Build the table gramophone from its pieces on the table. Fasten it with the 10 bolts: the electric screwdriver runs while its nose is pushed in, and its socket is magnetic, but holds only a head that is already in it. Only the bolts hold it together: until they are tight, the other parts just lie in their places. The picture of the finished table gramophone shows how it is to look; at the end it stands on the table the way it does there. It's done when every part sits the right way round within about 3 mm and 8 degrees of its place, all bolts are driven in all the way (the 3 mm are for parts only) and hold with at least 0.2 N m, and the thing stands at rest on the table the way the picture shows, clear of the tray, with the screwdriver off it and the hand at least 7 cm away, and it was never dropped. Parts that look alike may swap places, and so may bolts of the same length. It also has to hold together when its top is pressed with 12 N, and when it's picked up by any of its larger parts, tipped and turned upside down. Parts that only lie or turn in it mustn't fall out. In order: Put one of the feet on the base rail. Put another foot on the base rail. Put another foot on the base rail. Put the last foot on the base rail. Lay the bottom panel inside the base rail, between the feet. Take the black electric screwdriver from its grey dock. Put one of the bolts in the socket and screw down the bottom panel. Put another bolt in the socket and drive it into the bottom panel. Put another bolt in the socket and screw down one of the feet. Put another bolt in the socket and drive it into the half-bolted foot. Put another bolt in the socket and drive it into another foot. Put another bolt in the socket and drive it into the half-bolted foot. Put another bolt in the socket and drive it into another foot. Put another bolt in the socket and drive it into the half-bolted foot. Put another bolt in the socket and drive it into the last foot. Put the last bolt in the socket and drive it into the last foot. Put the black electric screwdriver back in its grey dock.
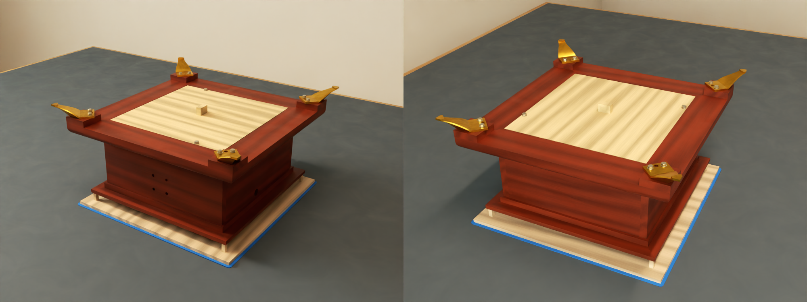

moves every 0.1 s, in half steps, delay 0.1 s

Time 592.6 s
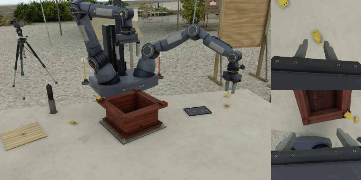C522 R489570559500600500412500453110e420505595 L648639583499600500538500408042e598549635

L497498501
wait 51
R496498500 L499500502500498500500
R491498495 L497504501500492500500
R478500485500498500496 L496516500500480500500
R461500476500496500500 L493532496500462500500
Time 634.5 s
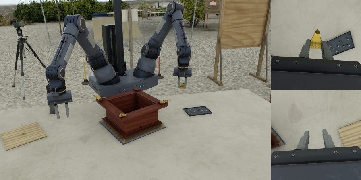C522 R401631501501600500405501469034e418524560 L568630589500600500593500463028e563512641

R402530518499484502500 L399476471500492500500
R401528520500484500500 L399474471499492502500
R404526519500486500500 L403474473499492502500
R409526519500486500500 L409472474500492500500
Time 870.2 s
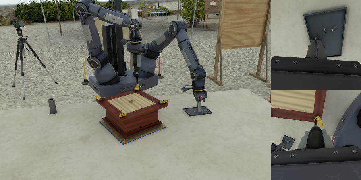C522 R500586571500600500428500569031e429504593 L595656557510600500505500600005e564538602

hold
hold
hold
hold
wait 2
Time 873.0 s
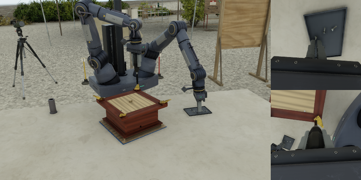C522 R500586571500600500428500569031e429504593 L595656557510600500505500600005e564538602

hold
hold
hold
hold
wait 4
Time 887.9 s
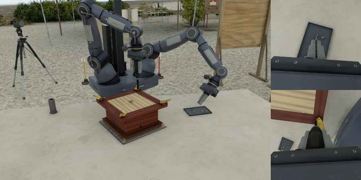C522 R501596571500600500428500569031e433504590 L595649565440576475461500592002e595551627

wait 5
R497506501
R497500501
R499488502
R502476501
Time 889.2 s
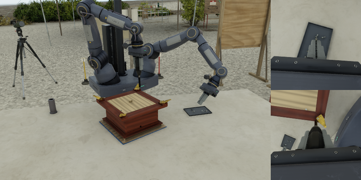C522 R505590571505600501428503570031e433505590 L595649565440576475461500592002e595551627

R568520481509500480500
R573524481507500479500
R574526480508500477500
R575528481508500477500
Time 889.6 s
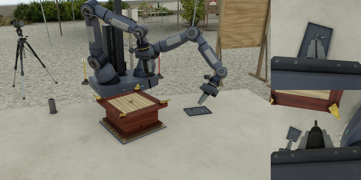C522 R520595566518598507429508570031e442507583 L595649565440576475461500592002e595551627

R574530480508500477500
R573530481508500477500
R572530483509500475500
R573532484509500475500
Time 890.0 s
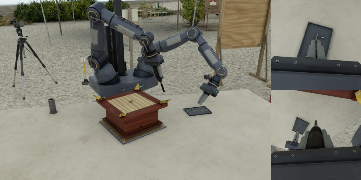C522 R536602562534593514431515570031e451512574 L595649565440576475461500592002e595551627

R574534482508500477500e538544441
R574534482508500477500
R578534484508500477500
R580534485508500477500
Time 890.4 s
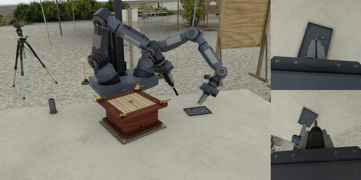C522 R552610558548585520434521572031e460522563 L595649565440576475461500592002e595551627

R574534487507500479500 L497498501
R564532488508502482500
R548528493505502487500
R532522500502500492500
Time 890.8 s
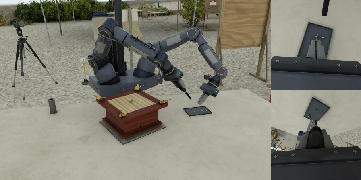C522 R568618555559577524437525573031e468534555 L595649565440576475461500592002e595551627

R517512503
R506504501
hold
R497496501501500498500
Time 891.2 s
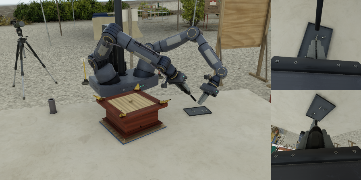C522 R571621555561576525437526573031e470537554 L595649565440576475461500592002e595551627

hold
hold
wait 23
R497498501
R501500503
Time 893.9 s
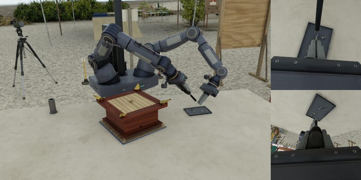C522 R571621555561575525437526573031e469537554 L595649565440576475461500592002e595551627

R504504505
R509510508
R509512508
R508508507
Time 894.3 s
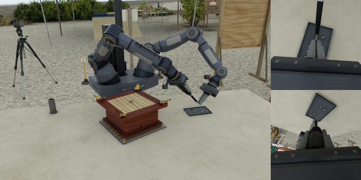C522 R574623556561575525437526573031e472539554 L595649565440576475461500592002e595551627

R504502505 L497496501
R502500504
R501500503
hold
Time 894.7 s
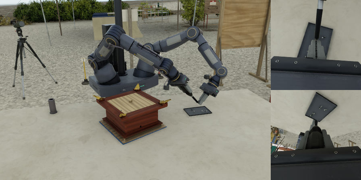C522 R575624557561575525437526573031e473539554 L595649565440576475461500592002e595551627

R499498502
R499498502
R500500500
R500500500
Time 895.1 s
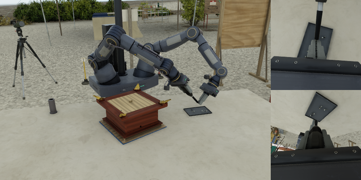C522 R575625557561575525437526573031e474540554 L595649565440576475461500592002e595551627

R500498500502504501500 L497498501
R500498500511514504500
R500498500523530508500
R497500501539550515500
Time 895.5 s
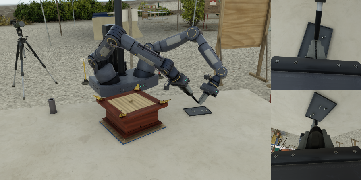C522 R576625557561575525445517581031e475539555 L595649565440576475461500592002e595551627

R497500501552568522500
R496498502559576526500
R497498505557576525500
R497496505553570523500
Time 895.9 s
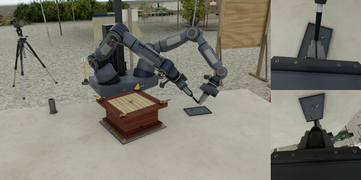C522 R576625557561575525493474596031e478536560 L595649565440576475461500592001e595551627

R498496503548560520500
R500496500532538513500e508500507
R498496499511512504500
R498498499482478492500
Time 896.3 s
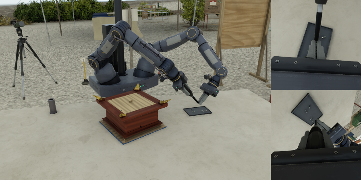C522 R576625557560576525524453585031e480535562 L595649565440576475462500592001e595551627

R498498499460450482500
R497498501447434477500
R499498502441426474500
R499498502441426474500
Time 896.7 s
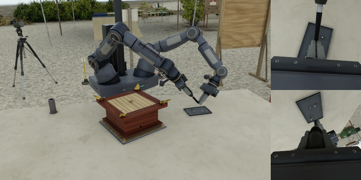C522 R576625557561576525478486597031e477537558 L595649565440576475461500592001e595551627

R500498500443430475500
R500498500452440480500
R497496501463454484500
R497496501481476489500
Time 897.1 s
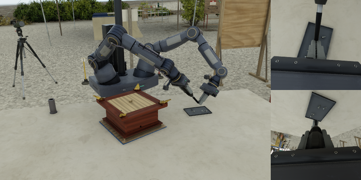C522 R576625557561576525439524576031e475540555 L595649565440576475461500592002e595551627

hold
hold
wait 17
L497500501500500500515
L497500501500500500507
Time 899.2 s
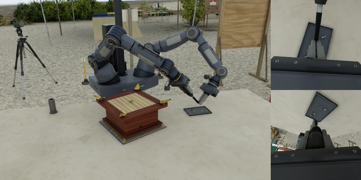C522 R576625557561575525437527573031e474540554 L595649565440576475461500592002e595551627

L497498501
hold
R496498500500500500500
R496494500
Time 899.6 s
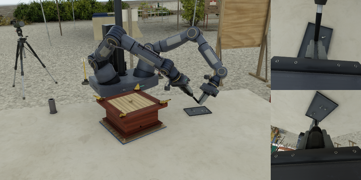C522 R576625557561575525438527573031e474540554 L595649565440576475461500592008e595551627

R491490500
R479480497499500502500
R464468498498500503500
R449458501498500508500 L497498501498504496500
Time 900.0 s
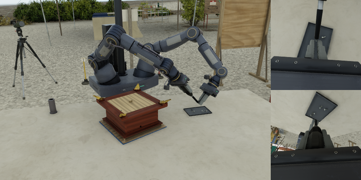C522 R573622557560576524437527573031e471536555 L595649565440576475461500592008e595551627

R435450505496500511500 L500500500496508491500
R425446510494500515500 L503502499491518483500
R419444514492500518500 L504502498487530474500
R418446518491498520500e455444548 L507504495483542465500
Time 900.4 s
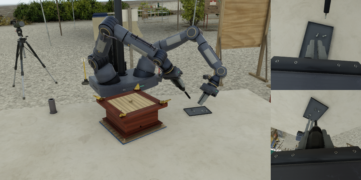C522 R560612558553582521435523573031e462523563 L596650565444580477471507595008e594549626

R415444521493498521500 L510506494481552460500
R416446519493500521500 L510508494484556459500
R418448518491500520500 L510506494486558460500
R420450519491500520500 L510506494490560460500
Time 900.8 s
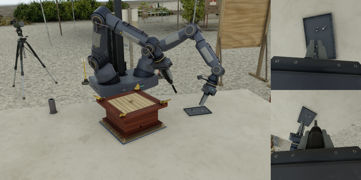C522 R542601562540590516432518571031e451512575 L598651563462591484513522597008e590545624

R422450520493500521500 L511506493494560462503
R423452518492500523500 L510506490497562461503
R424456517491500520500 L511506493499560465503
R421458517491500520500 L510508494503556470503
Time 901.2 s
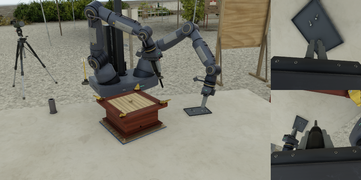C522 R526591565526596510430512570031e441506584 L601653561483598492559516579008e585542619

R416462519493500521500 L510510494504552472497
R414472518493500521500 L505512496505536480500
R414480518491500520500 L503512499504522489500
R423490518492498518500 L499508502501510494500
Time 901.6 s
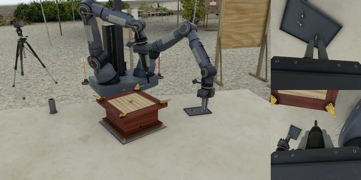C522 R509585569512599504429506570031e430504592 L603656560499600498583502555005e581543614

R437498517493498517500 L499504502
R457506510496500511500 L499502502500500500500
R475510507499500506500
R489508503
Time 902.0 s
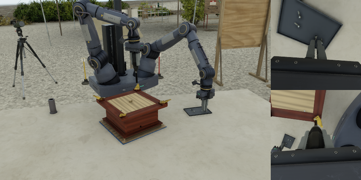C522 R498585572502600500428501569031e425504594 L603657560500600499585500553005e581543613

R495502502499500502500
hold
hold
hold
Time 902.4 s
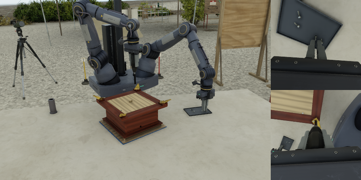C522 R497586572501600500428501569031e425504594 L603657560500600499585501553005e581543613

hold
hold
hold
hold
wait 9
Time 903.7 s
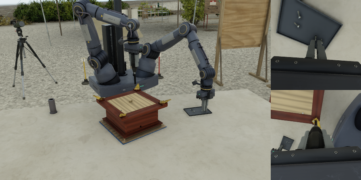C522 R497586572501600500428501569031e425504594 L603657560500600499585501553005e581543613

hold
hold
hold
hold
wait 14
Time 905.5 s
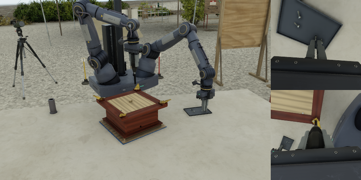C522 R497586572501600500428501569031e425504594 L603657560500600499585501553005e581543613

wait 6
R499500502 L497500501
R499506502 L497504501
R498512503 L497508501
R498516503 L499512502
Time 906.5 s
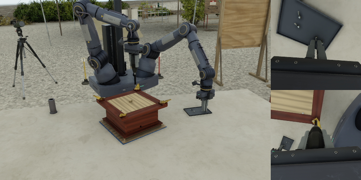C522 R497588572501600500428501569031e426504594 L603658560500600499585501553005e581544613

R498512503 L499512502
R499508502 L498508503
R499504502 L496504502
L495504504
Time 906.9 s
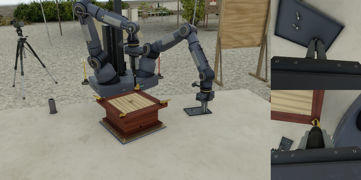C522 R497590572501600500428501569031e427504593 L603660560500600499585501553005e582545612

R499500502
R499500502 L496502502500500500497
R497502501
hold
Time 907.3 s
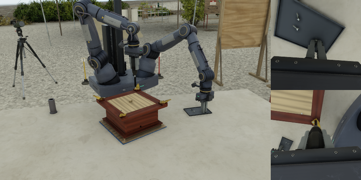C522 R497591572501600500428501569031e427504593 L602661560500600499585500553005e581545612

R499500502
hold
R499500502
R497500501 L496502502500500500497
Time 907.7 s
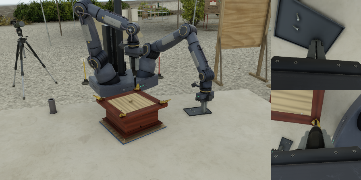C522 R497592572501600500428501569031e427504593 L602661560500600499585500553002e581545612

hold
R501498503
hold
R498496503
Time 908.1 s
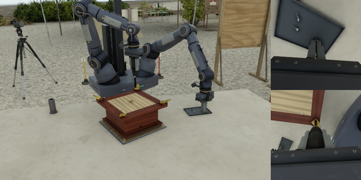C522 R497592572500600500428501569031e428504593 L602661560500600499585500553002e581545612

R496498502
R496498500
hold
R500500500
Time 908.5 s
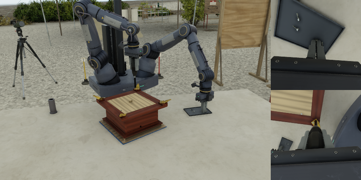C522 R497592572501600500428501569031e427504593 L602661560500600499585500553002e581545612

hold
R499500502
hold
R497498501
hold
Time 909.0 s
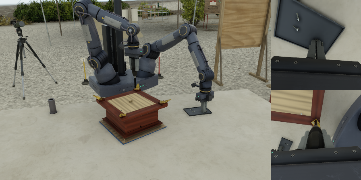C522 R497593572501600500428501569031e428504593 L602661560500600499585500553002e581545612

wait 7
R499498502 L499500502
R499500502 L499498502
R499502502 L499492502499496502500
R498504503 L496482502497488505500
